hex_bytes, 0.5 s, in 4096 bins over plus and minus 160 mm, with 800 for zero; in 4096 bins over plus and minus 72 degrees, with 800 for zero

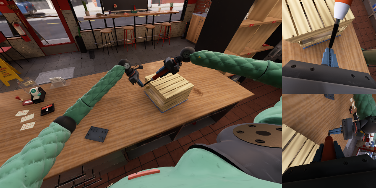R 132 426 597, -70 71 4, -71 -71 5, 31. L 6 537 605, 57 82 -4, -7 0 -100, 2. Base. Head -21 46. Camera 1523, 0 73 69, 100 0 0

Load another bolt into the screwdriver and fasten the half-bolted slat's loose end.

800800800800800800CFB8148017F07FE7FC7FAFF0800800800800800
